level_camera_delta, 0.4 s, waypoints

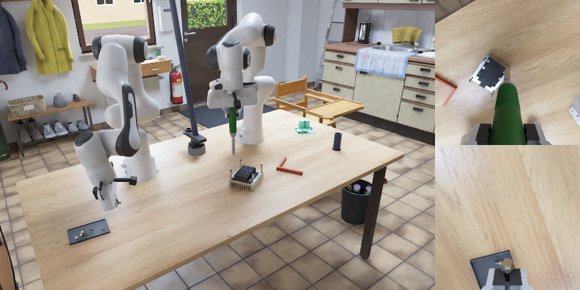R -404 711 1078, 20 98 8, 19 4 -98, 4. L 47 465 1328, 1 100 -2, -99 0 -16, 30. Camera 845, -1 41 91, 100 3 0

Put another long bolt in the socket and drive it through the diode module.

R596489525503493490501 L489514441499500501470
